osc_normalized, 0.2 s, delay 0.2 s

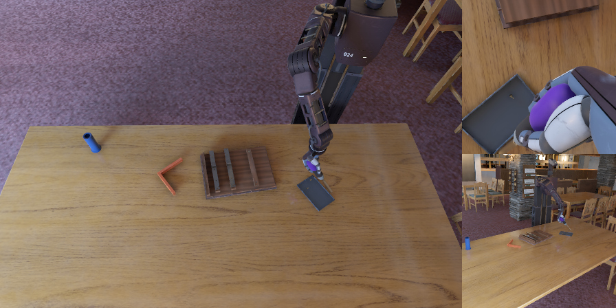R 539 -73 147, 36 55 -75, -46 -59 -66, 21, tips 13 22 104, 19 54 104, 5 58 104, -8 36 47, -18 35 43. Base. Camera 1162 -314 1180, -52 -9 -85, -21 98 2

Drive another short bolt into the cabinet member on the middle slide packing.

[-0.019, 0.065, 0.009, 0.057, -0.005, 0.101, 0.84, 0.000, 0.000, 0.000, 0.000, 0.000, 0.000, 0.000, 0.000, 0.000, 0.000, 0.000, 0.000, 0.000, 0.000, 0.000, 0.000, 0.000, 0.000]
